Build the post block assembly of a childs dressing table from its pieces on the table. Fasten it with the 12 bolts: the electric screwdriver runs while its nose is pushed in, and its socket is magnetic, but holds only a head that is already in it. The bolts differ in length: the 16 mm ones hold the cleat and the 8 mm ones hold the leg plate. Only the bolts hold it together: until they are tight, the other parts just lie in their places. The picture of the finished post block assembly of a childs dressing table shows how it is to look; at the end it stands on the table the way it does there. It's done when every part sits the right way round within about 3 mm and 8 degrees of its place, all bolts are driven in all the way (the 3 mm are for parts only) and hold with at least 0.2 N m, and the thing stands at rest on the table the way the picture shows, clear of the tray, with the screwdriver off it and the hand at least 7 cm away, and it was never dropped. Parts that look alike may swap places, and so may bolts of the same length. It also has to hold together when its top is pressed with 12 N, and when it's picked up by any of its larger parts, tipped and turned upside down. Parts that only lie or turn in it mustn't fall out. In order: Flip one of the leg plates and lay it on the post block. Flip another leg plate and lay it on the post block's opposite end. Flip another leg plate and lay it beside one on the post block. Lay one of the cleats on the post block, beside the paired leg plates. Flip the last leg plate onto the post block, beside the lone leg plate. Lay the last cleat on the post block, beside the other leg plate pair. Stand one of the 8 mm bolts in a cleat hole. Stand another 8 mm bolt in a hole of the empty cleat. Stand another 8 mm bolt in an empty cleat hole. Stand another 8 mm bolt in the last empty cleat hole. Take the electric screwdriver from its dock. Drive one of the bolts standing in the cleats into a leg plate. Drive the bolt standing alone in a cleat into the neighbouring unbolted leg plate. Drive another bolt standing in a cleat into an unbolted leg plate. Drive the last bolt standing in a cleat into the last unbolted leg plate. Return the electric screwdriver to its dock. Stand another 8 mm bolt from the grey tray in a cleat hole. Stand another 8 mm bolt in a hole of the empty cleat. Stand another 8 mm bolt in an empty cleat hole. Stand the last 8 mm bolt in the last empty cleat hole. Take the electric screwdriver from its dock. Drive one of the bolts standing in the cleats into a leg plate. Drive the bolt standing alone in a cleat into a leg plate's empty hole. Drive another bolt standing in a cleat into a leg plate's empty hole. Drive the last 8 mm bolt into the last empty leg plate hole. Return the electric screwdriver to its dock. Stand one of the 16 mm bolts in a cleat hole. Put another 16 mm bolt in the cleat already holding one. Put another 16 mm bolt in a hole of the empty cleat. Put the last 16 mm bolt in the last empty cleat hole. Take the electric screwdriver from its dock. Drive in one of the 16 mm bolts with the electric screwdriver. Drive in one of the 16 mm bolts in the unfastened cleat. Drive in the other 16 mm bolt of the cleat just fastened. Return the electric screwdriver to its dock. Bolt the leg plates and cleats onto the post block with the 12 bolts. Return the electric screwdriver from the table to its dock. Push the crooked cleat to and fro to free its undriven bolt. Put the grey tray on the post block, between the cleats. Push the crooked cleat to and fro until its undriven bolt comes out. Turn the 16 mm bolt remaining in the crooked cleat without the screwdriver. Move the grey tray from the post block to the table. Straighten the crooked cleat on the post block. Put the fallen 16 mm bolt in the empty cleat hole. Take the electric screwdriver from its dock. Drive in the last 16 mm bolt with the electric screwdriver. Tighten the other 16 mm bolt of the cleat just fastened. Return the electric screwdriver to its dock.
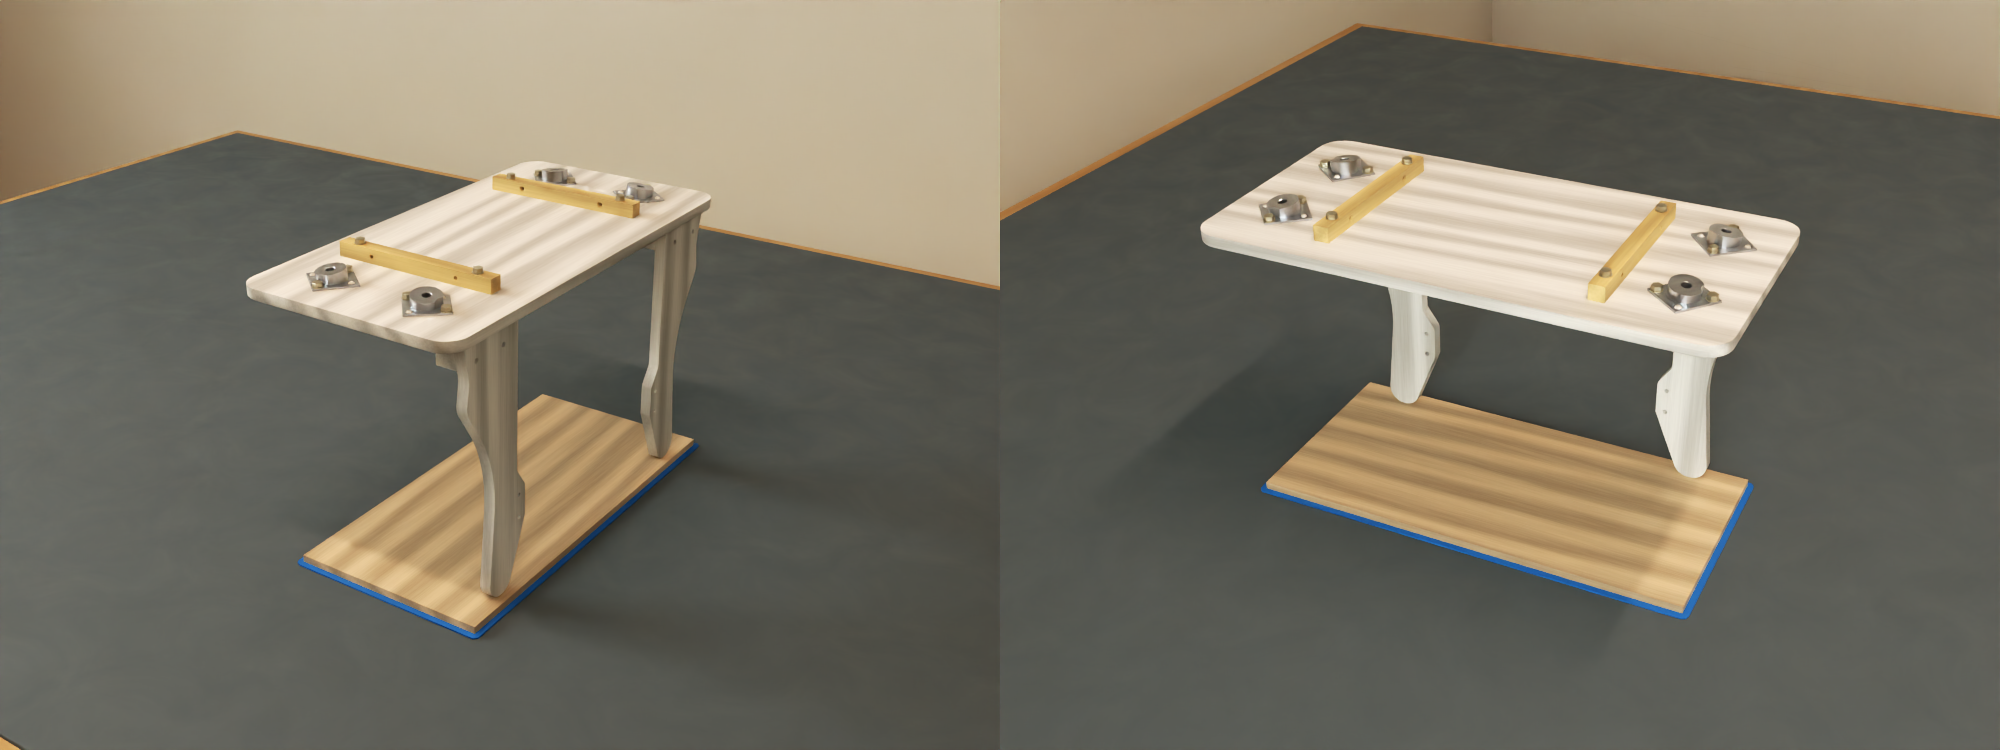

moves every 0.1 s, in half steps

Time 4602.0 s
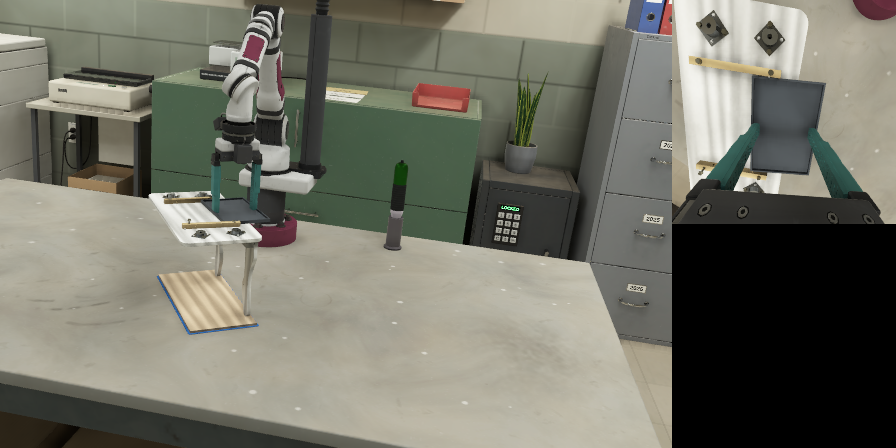C519 R457617610500600501588499548070

hold
hold
hold
hold
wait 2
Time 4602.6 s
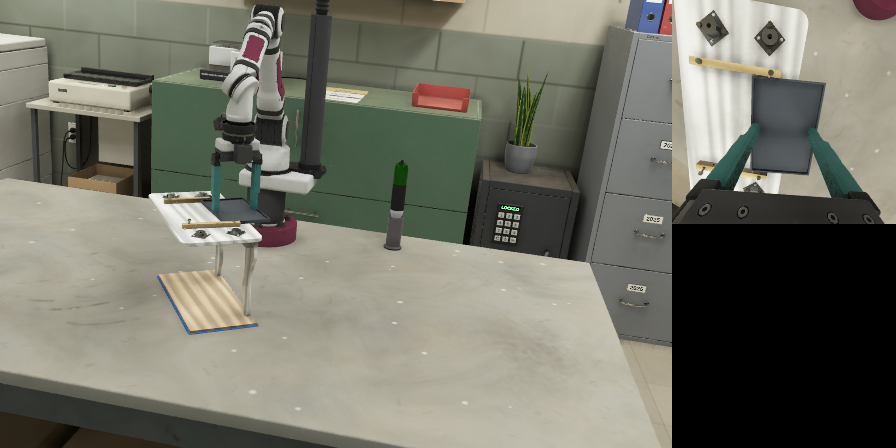C519 R457617610500600501588499548070

hold
hold
hold
hold
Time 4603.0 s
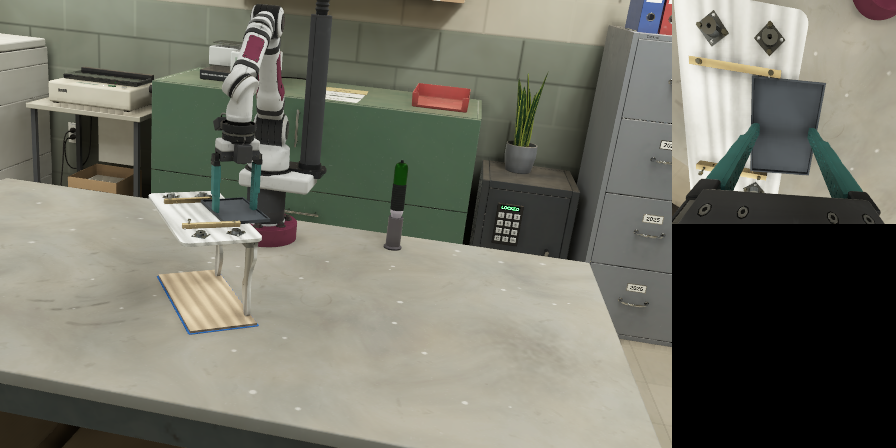C519 R457617610500600501588499548070

hold
hold
hold
hold
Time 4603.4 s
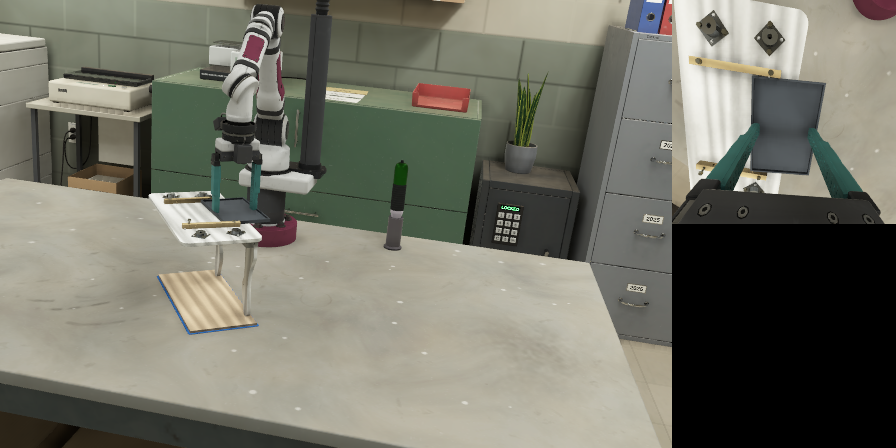C519 R457617610500600501588499548070

hold
hold
hold
hold
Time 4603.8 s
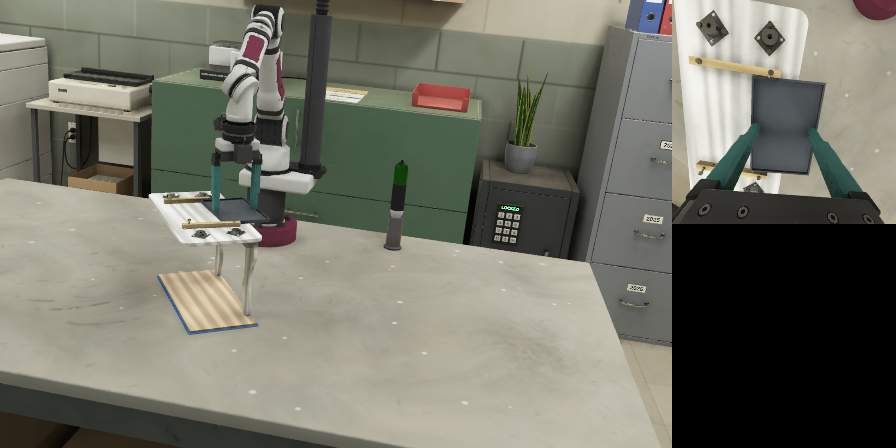C519 R457617610500600501588499548070

hold
hold
hold
hold
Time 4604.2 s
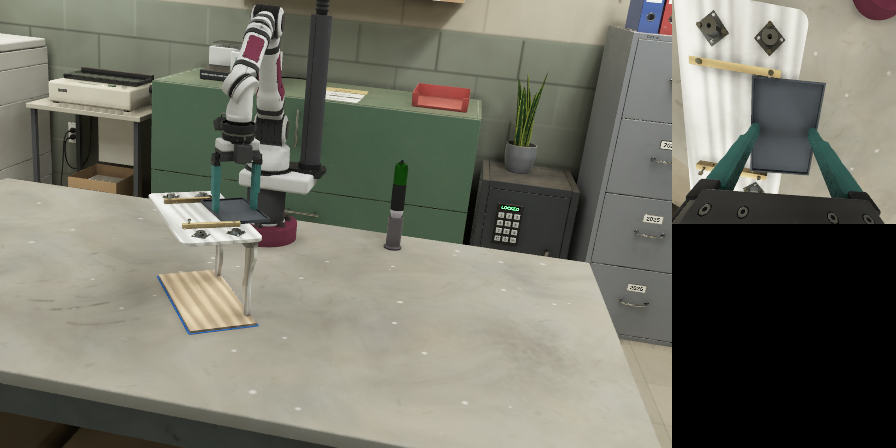C519 R457617610500600501588499548070

hold
hold
hold
hold
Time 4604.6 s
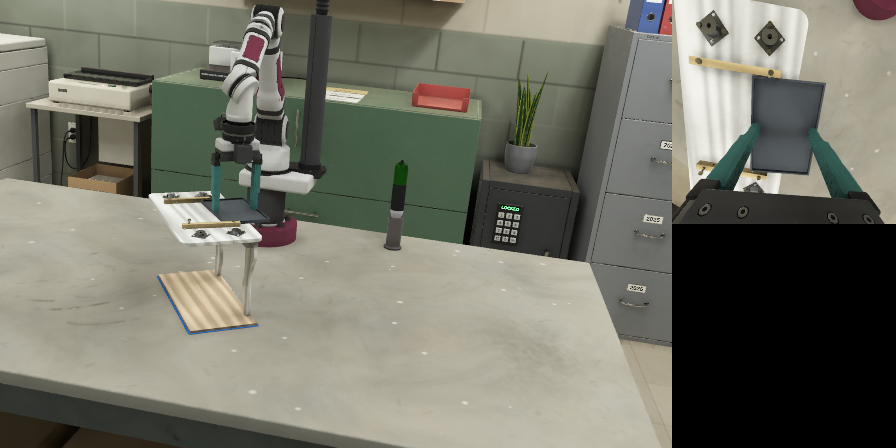C519 R457617610500600501588499548070

hold
hold
hold
hold
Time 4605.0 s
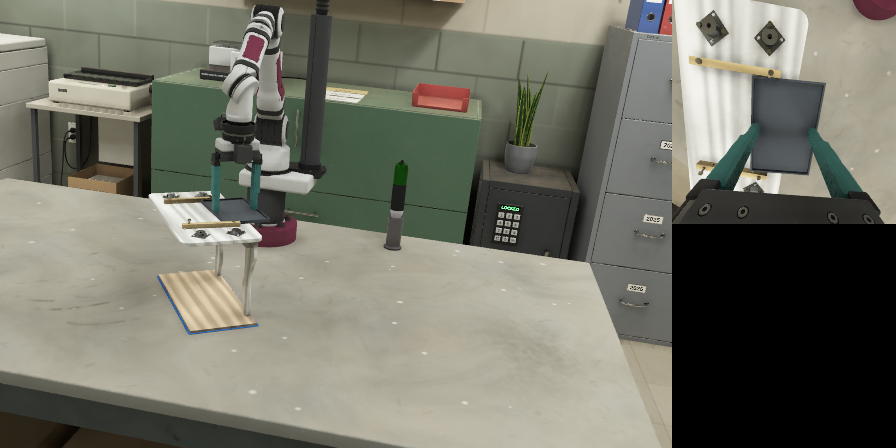C519 R457617610500600501588499548070

hold
hold
hold
hold
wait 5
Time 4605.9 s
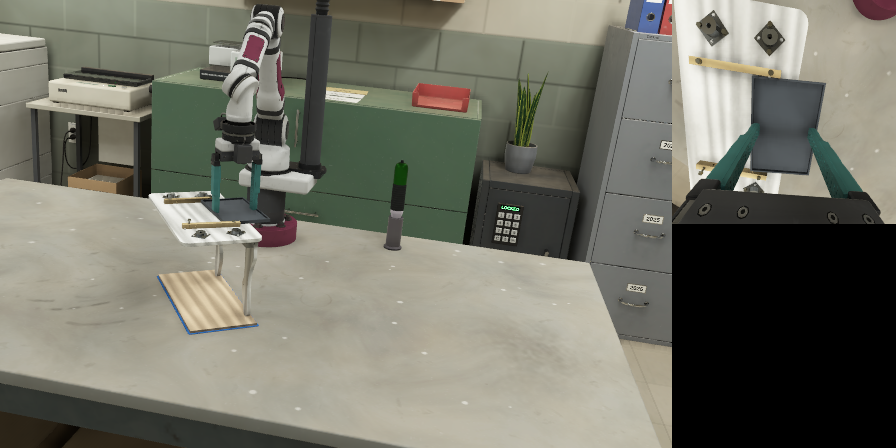C519 R457617610500600501588499548070

hold
R499500498500498500500
R496500498500496500500
R495500496500494500500
R493500498500492500500
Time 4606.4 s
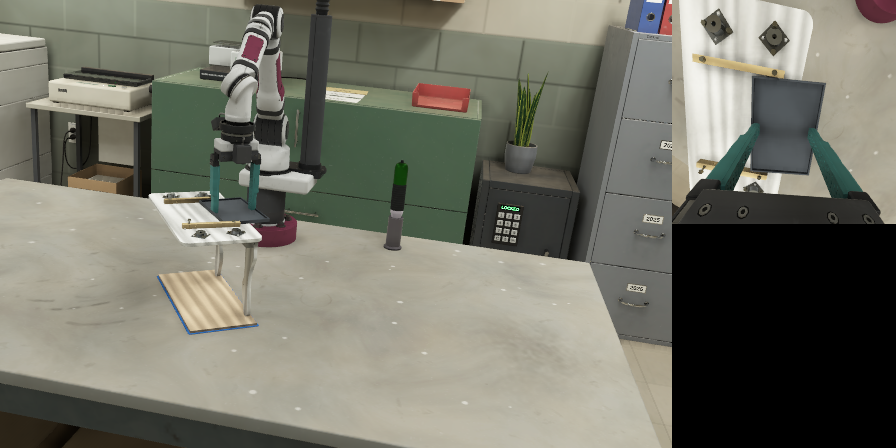C519 R456617610500600501586499550070

R494500499500492500500
R496500501500492500500
R496500501
hold
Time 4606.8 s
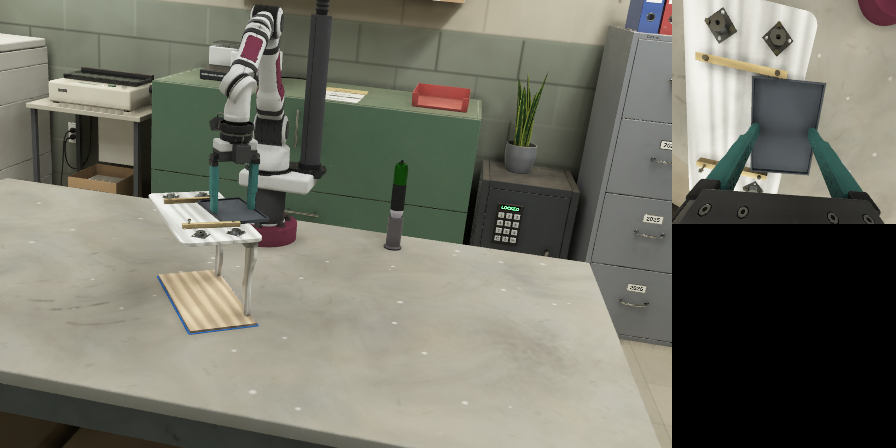C519 R456617610500600501586499552070

hold
hold
hold
hold
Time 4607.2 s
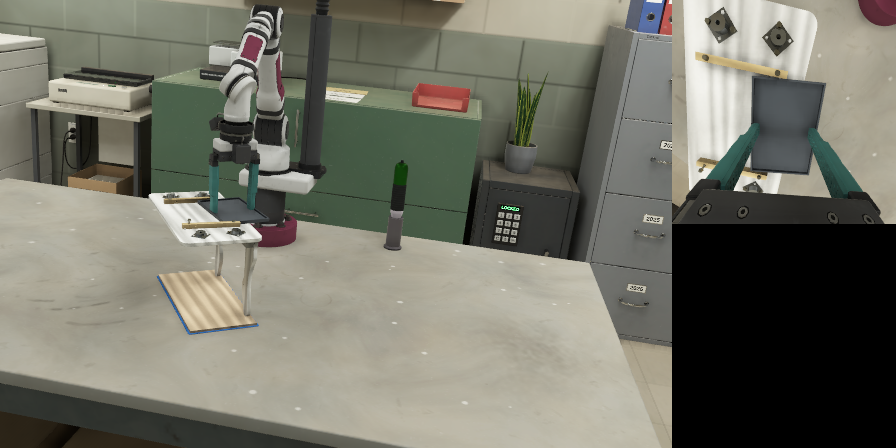C519 R456617610500600501585499552070

hold
hold
hold
hold
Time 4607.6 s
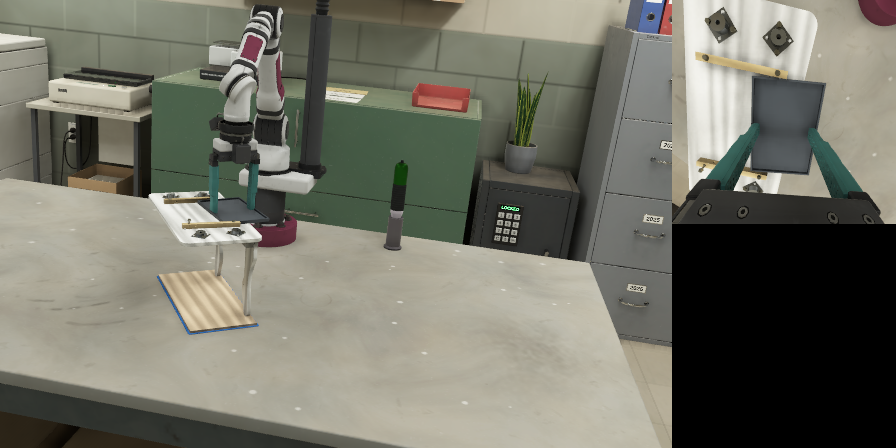C519 R456617610500600501585499552070

hold
hold
R496500501500494500490
hold
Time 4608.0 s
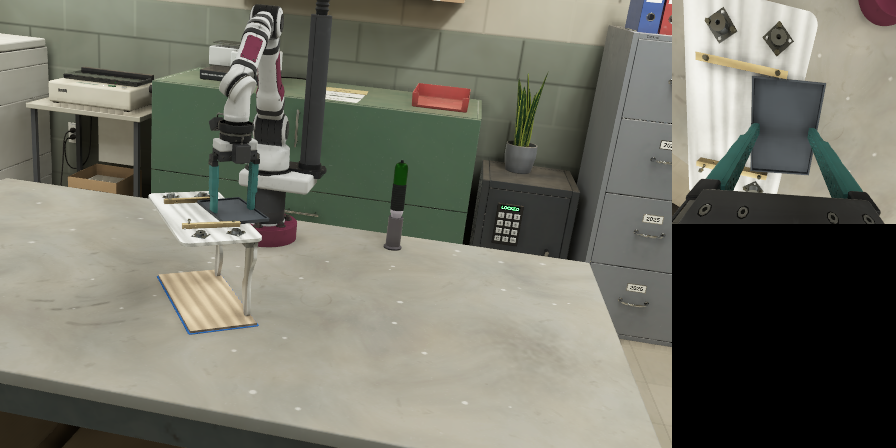C519 R456617610500600501585499552070

hold
hold
R500498500
R500490500
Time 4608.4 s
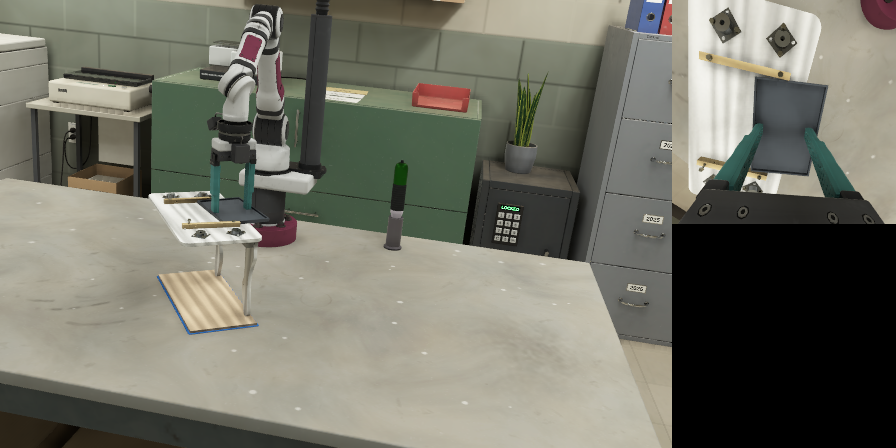C519 R455617610500600501584499554060

R500482500
R500480500
R502482499500492500500
R502488499500454500500
